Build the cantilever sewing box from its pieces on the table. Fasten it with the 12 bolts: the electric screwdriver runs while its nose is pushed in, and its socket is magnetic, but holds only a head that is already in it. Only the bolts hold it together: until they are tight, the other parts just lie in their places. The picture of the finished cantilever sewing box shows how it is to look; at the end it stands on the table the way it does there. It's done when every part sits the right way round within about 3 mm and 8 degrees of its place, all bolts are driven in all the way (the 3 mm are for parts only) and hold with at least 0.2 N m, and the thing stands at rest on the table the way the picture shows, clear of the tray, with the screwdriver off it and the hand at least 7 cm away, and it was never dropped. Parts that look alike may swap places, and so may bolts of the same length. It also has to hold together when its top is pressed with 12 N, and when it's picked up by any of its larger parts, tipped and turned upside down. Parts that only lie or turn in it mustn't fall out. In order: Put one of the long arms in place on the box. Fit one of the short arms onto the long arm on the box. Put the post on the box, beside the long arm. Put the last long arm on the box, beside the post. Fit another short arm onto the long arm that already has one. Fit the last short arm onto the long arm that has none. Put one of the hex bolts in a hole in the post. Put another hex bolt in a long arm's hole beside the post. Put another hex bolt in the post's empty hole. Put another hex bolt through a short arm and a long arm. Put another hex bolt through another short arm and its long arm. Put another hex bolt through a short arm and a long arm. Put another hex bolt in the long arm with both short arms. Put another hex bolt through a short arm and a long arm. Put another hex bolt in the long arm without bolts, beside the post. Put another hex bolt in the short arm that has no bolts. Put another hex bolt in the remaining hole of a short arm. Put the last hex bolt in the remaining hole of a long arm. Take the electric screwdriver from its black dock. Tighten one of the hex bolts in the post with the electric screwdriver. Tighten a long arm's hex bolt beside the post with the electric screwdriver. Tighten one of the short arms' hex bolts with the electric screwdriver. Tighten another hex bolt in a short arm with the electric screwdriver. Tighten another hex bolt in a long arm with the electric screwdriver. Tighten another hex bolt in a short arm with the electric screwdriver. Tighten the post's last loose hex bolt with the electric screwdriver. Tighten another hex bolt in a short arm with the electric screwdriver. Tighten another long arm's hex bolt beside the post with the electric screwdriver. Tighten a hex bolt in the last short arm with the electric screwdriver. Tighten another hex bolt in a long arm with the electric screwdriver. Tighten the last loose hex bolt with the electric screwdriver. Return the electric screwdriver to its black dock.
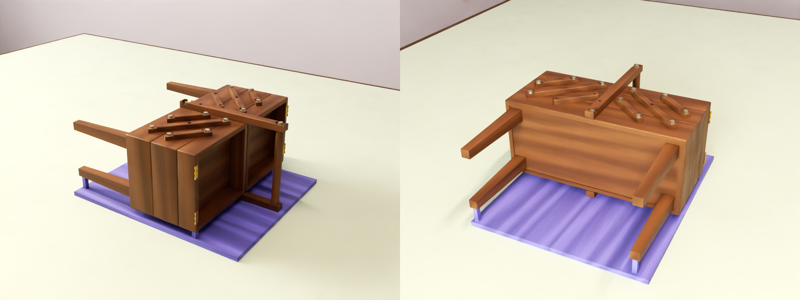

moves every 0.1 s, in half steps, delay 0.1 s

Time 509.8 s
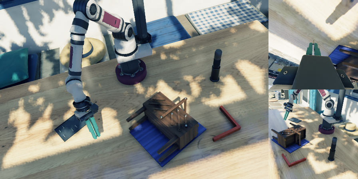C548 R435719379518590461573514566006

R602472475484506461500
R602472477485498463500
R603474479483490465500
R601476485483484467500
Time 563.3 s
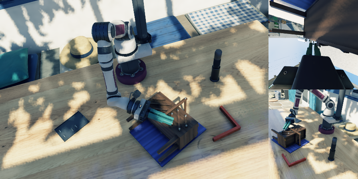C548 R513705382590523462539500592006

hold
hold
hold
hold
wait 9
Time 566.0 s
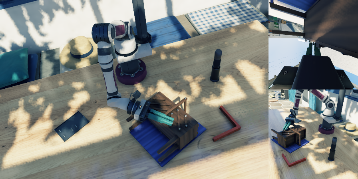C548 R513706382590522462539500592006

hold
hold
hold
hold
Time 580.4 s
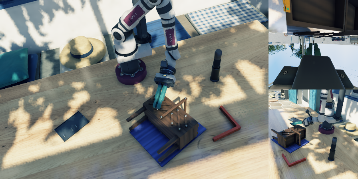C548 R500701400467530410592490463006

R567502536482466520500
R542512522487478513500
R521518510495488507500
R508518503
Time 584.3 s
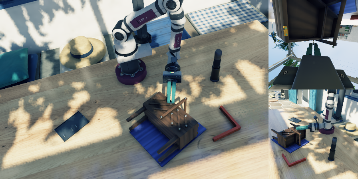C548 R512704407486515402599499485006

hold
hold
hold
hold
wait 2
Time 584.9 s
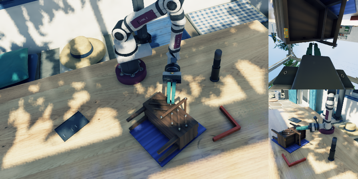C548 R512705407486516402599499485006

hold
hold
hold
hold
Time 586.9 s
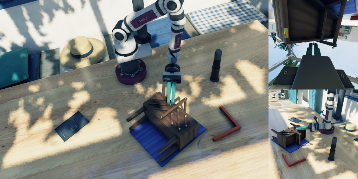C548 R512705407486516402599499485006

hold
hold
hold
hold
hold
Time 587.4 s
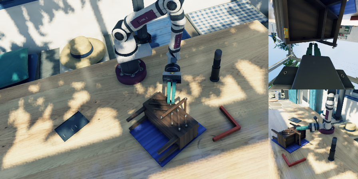C548 R512705407486516402599499485006

hold
hold
hold
hold
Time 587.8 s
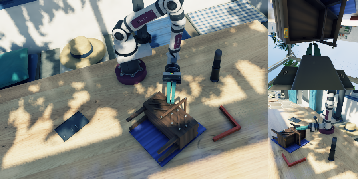C548 R512705407486516402599499485006

hold
hold
hold
hold
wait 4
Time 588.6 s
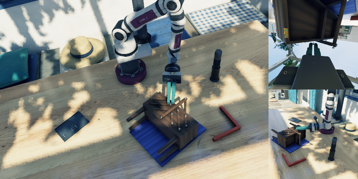C548 R512705407486516402599499485006

hold
hold
hold
hold
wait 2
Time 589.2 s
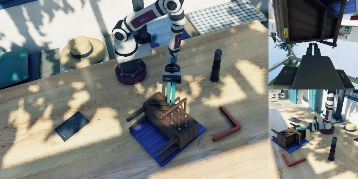C548 R512705407486516402599499485006

hold
hold
hold
hold
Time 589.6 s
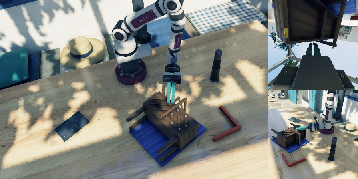C548 R512705407486516402599499485006

hold
hold
hold
hold
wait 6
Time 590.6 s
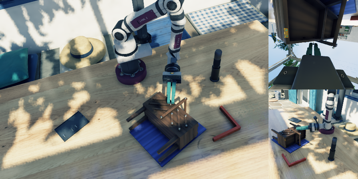C548 R512705407486516402599499485006

hold
hold
hold
hold
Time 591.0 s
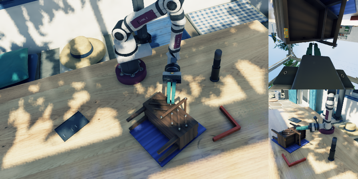C548 R512705407486516402599499485006

hold
hold
hold
hold
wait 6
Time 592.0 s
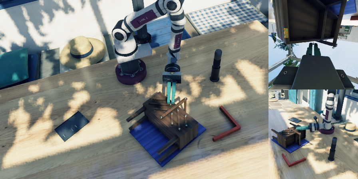C548 R512705407486516402599499485006

hold
hold
hold
hold
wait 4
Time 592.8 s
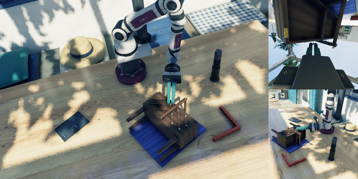C548 R512705407486516402599499485006

hold
hold
hold
hold
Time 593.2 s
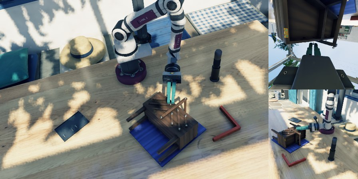C548 R512705407486516402599499485006

hold
hold
hold
hold
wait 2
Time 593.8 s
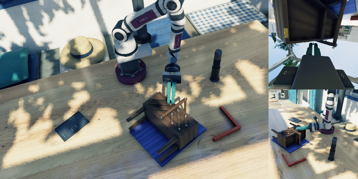C548 R512705407486516402599499485006

hold
hold
hold
hold
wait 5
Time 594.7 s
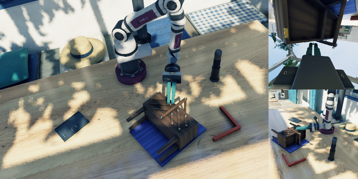C548 R512705407486516402599499485006

hold
hold
hold
hold
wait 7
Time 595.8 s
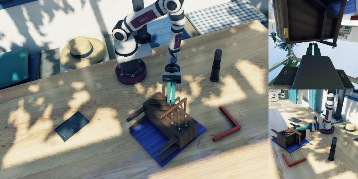C548 R512705407486516402599499485006

hold
hold
hold
R500502502
R500504502
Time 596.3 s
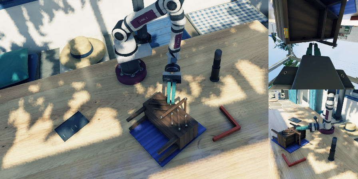C548 R512705407486516402599499485006

R500506500
R500506500500500500514
R500502500500500500506
hold
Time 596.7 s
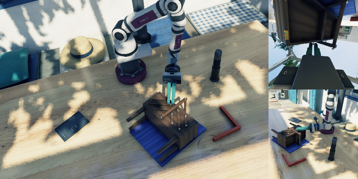C548 R512706407486515402599499485010

hold
hold
hold
R500496500
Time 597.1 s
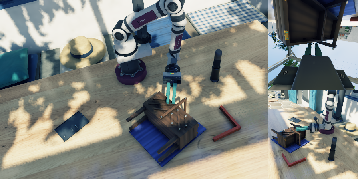C548 R512706407486515402599499485012

R498480500500502500500
R488464497504508498500
R456464484513524489500
R425476473522540478503
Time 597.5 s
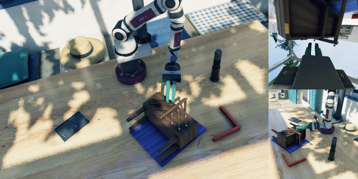C548 R511702407483517403598498483012

R407494468526548474500
R399508469528552471500
R395518471525554470496
R395524475523554468500
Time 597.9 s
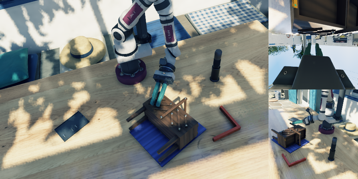C548 R493700400459539418586488451015

R394524483521552466500
R397524489519550464500
R397526495517550464500
R398528499517550464500
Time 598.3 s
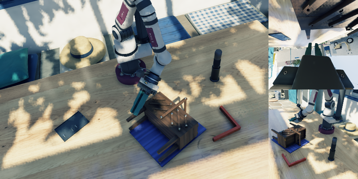C548 R471705396445563445557480420011

R398528501515550465500
R398528503511548465500
R398530507509548465500
R401532511507548465500
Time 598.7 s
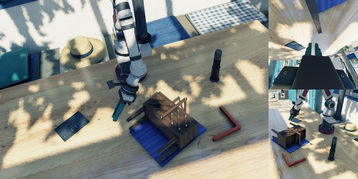C548 R449712397450582472519479404011

R405532513505546465500
R405532517503546468500
R404536523503546468500
R406540526501546468500
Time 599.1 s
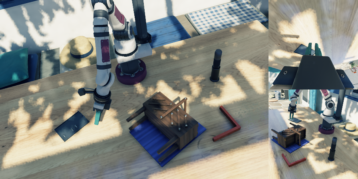C548 R429719399468594491480484403011

R408540530499544468500
R411538532497544468500
R417538534495542470500
R428538530496536474500
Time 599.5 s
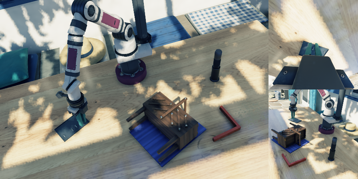C548 R410727405491600497447493415011

R450536523496526482500
R469530515497516490500
R485524509500508496500
R494518503
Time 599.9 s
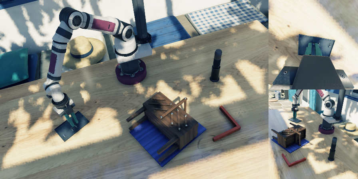C548 R399734410505600495431500428011

hold
R500504500
hold
hold
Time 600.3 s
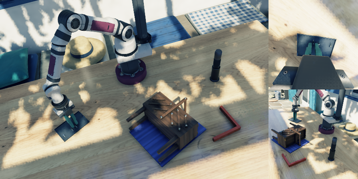C548 R399736410506600495430500429011

hold
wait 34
R500504502
R500508502
R498510502
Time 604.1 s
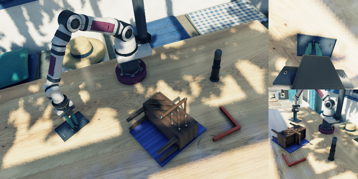C548 R399737410505600495430500429011

R498510500
hold
hold
hold
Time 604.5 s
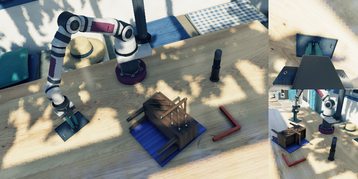C548 R398738410505600495430500429011

hold
hold
R500500500500500500489
hold
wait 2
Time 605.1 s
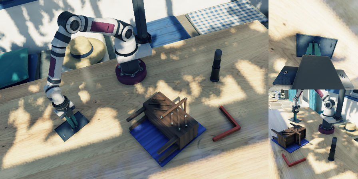C548 R398738410505600495430500429006

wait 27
R502490500
R502472500
R516458497503496506500
R543452490505490516500
R569452484508486523500
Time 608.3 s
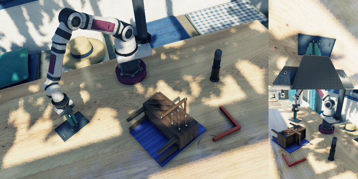C548 R400733410504600495431499428006

R585456480510484527500
R593460480513482529500
R593464480513482529500
R591468482510482527500
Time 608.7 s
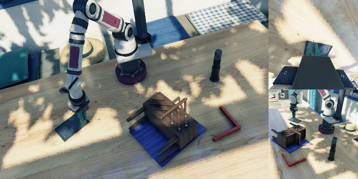C548 R416723407483598502441491420006

R591468486511482529500
R592470492513482529500
R592472494513482529500
R592474498511484531500
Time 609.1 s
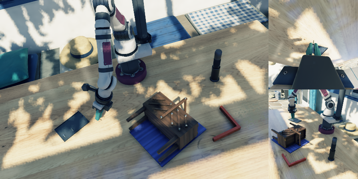C548 R435716404460592505455486412006

R593476502511482531500
R593476506513482531500
R595476508513482533500
R595474508513482533500
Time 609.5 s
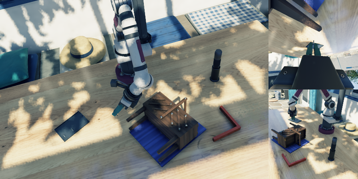C548 R455710404439579505471484406006

R595474510513482533500
R596476516513482535500
R598476521513480537500
R597478526513480537500
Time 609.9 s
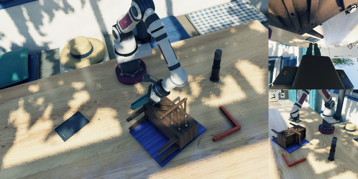C548 R475704407420561502488487402006

R595482528511480537500
R593486530511480537500
R587492528513482537500
R570502524511486531500
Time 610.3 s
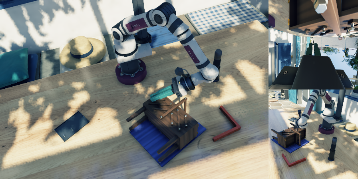C548 R496700412407537492506494400006

R545516514506492520500
R523524506503496510500
R506522503502498504500
R500514502
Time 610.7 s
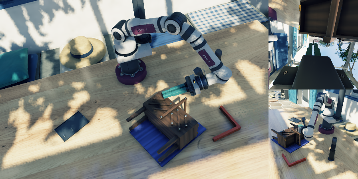C548 R506702416403522487513501401006

R500508500
hold
hold
hold
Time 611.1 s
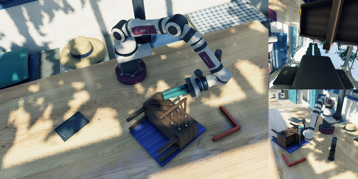C548 R506704416403522487514501401006

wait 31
R500502500
R500506500
R500506500
R500504500
hold
